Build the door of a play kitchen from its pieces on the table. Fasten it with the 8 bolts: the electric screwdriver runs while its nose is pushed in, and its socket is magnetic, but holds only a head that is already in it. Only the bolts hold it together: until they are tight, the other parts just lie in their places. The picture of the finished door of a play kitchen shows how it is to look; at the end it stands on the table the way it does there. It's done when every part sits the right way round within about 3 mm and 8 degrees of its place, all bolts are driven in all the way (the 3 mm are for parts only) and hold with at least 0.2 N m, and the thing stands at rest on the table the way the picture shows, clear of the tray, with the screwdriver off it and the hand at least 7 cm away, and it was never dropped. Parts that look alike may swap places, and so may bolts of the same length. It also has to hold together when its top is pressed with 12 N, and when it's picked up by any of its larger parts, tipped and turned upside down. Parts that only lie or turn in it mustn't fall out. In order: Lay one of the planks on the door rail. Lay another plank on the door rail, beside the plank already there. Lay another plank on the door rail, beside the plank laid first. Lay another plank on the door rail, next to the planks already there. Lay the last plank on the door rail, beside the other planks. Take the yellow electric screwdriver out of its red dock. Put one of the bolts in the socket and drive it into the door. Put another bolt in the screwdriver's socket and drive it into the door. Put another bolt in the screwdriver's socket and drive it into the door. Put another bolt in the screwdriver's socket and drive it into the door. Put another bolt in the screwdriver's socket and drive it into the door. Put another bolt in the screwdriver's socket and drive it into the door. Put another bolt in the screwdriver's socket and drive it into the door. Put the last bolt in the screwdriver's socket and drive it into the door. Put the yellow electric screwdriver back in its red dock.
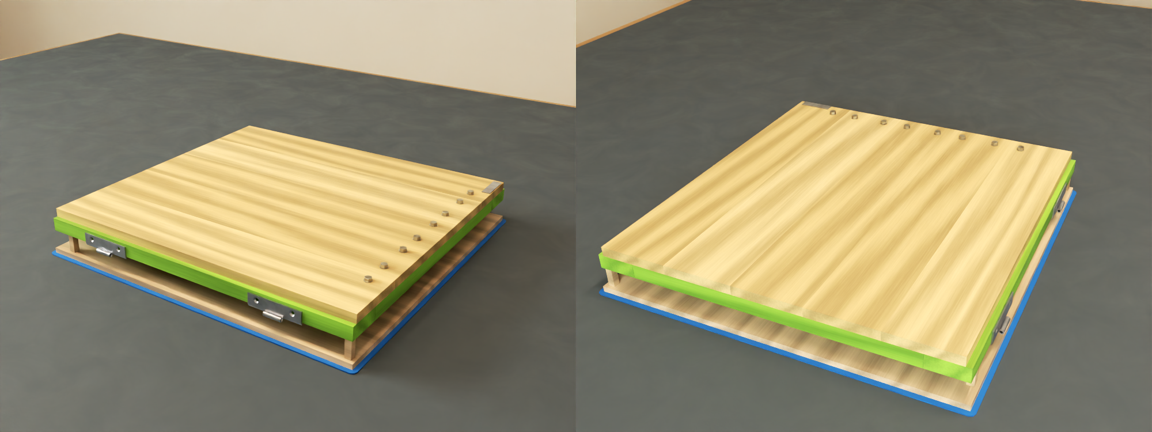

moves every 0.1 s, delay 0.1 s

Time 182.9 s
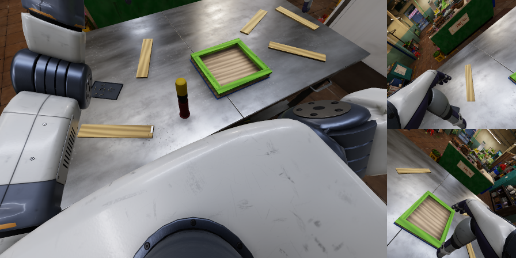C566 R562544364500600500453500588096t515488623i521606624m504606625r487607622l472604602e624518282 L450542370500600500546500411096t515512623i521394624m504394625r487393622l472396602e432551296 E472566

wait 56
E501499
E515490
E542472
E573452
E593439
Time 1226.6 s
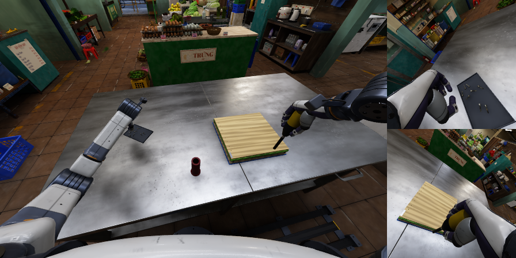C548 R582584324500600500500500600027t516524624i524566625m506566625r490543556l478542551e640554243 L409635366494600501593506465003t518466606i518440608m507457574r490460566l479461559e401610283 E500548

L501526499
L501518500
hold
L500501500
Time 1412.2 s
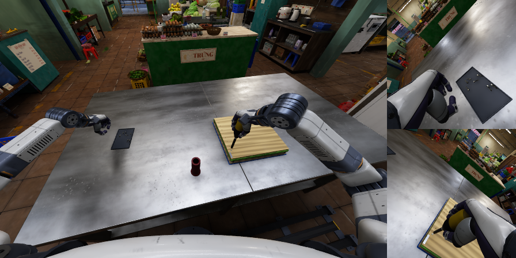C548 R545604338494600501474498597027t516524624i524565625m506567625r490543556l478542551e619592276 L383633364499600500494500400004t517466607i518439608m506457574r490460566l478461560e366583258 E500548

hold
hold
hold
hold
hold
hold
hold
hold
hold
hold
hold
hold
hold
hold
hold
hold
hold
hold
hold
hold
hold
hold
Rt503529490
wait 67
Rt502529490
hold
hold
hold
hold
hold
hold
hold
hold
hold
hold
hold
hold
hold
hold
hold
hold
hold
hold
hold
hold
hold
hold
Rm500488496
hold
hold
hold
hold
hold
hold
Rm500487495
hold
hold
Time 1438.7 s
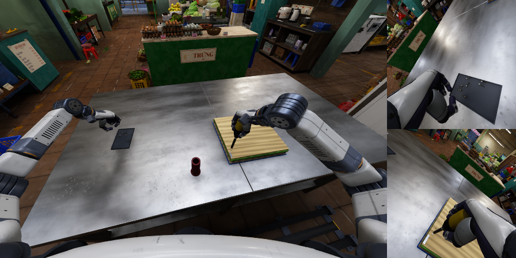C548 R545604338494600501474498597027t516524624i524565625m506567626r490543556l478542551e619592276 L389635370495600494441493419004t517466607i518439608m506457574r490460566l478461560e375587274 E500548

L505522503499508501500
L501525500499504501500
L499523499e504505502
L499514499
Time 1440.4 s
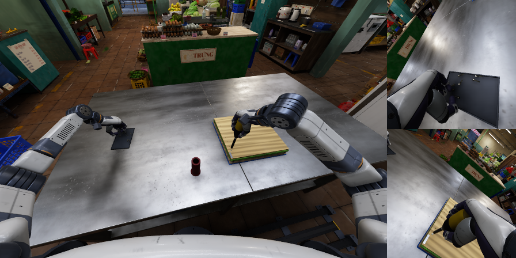C548 R545604338494600501474498597027t516524624i524565625m506567626r490543556l478542551e619592276 L390647371494600494435492424004t517466607i518439608m506457574r490460566l478461560e379591277 E500548

L500502500
Rm500486494 L500502500
hold
hold
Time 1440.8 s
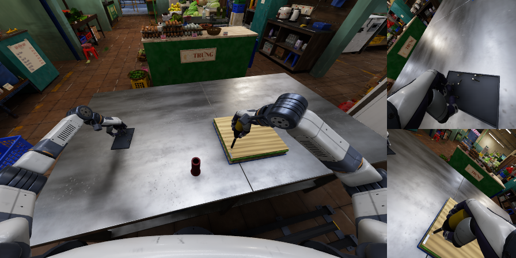C548 R545604338494600501474498597027t516524624i524565625m506567625r490543556l478542551e619592276 L390648371494600494435492424003t517466607i518439608m506457574r490460566l478461560e379591277 E500548

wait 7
L500501500
hold
L500501499
L500501499
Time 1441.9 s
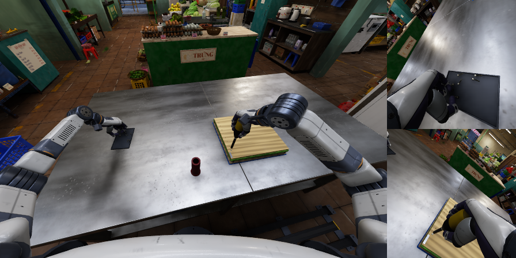C548 R545604338494600501474498597027t516524624i524565625m507567625r490543556l478542551e619592276 L390648371494600494435492424003t517466607i518439608m506457574r490460566l478461560e379591277 E500548

L500502500
hold
L500501500
L500501500
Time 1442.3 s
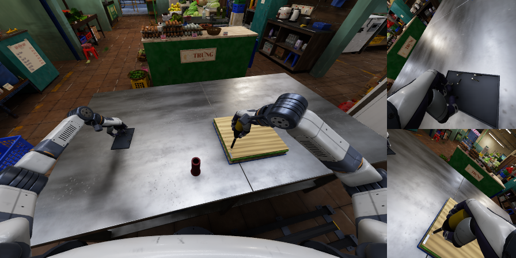C548 R545604338494600501474498597027t516524624i524565625m507567625r490543556l478542551e619592276 L390649371494600494435492424003t517466607i518439608m506457574r490460566l478461560e379592277 E500548

L501502499
hold
L500502499
L499502500499500500500
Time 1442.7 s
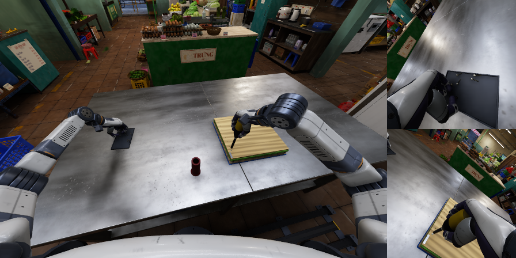C548 R545604338494600501474497597027t516524624i524565625m507567625r490543556l478542551e619592276 L391649371494600494435492424003t517466607i518440607m506457574r490460566l478461560e379592277 E500548

L500500500500500500500
Li500500501
hold
hold
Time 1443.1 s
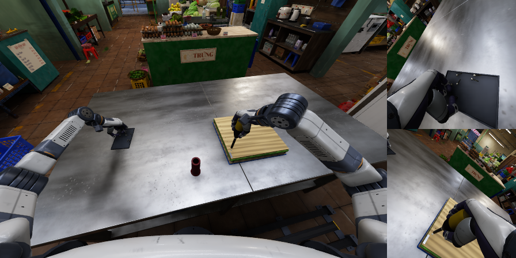C548 R545604338494600501474497597027t516524624i524565625m507567625r490543556l478542551e619592276 L391649371494600494435492424003t517466607i518440608m506457574r490460566l478461560e379592277 E500548

hold
hold
hold
hold
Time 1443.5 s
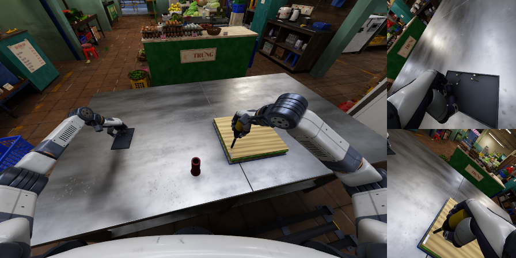C548 R545604338494600501474497597027t516524624i524565625m507567625r490543556l478542551e619592276 L391649371494600494435492424003t517466607i518440608m506457574r490460566l478461560e379592277 E500548

hold
hold
hold
hold
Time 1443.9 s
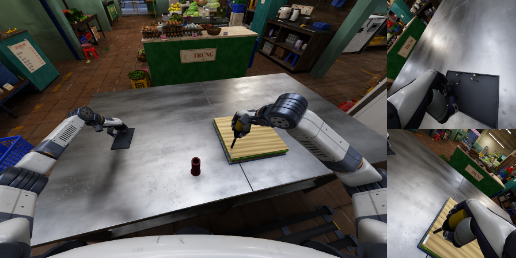C548 R545604338494600501474497597027t516524624i524565625m507567625r490543556l478542551e619592276 L391649371494600494435492424003t517466607i518440608m506457574r490460566l478461560e379592277 E500548

L499501500499500500500
hold
L499501501
L497501501i499500500
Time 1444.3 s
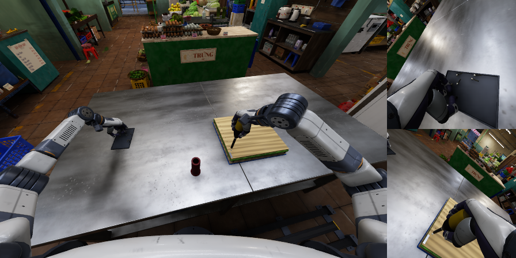C548 R545604338494600501474497597027t516524624i524565625m507567625r490543556l478542551e619592276 L390649371494600493435491424003t517466607i518440608m506457574r490460566l478461560e379592277 E500548

L497501502
L497501502
L497501502
L497501502
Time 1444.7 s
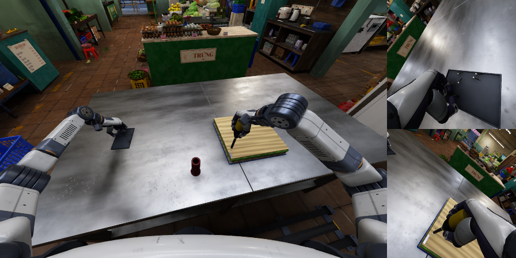C548 R545604338494600501474497597027t516524624i524565625m507567625r490543556l478542551e619592276 L389649372494600493435491424003t517466607i518440607m506457574r490460566l478461560e380592278 E500548

L497501502i499499501
L497501502
L497501502
L497501502
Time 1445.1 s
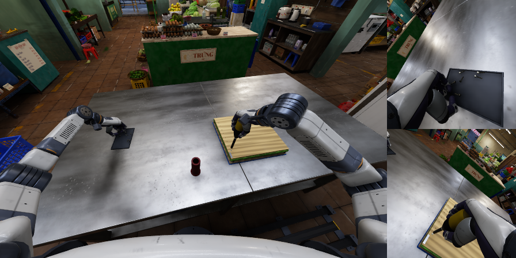C548 R545604338494600501474497597027t516524624i524565625m507567625r490543556l478542551e619592276 L388649373494600493435491424003t517466607i518440607m506457574r490460566l478461560e381591280 E500548

L497501502
L497501502
Rt503529491 L498500502
L498498501i499499502
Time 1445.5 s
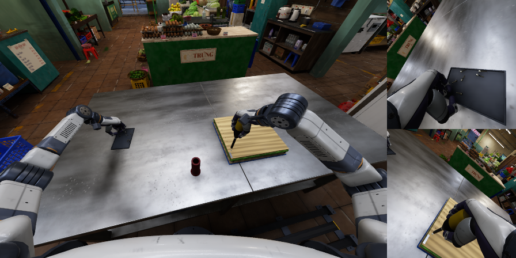C548 R545604338494600501474497597027t516524624i524565625m507567625r490543556l478542551e619592276 L387649373495600493435491424003t517466607i518440608m506457574r490460566l478461560e381591280 E500548

L499491500
Rt503529490m499487495 L499483499i499499501
L500476499i500500499
L501473500
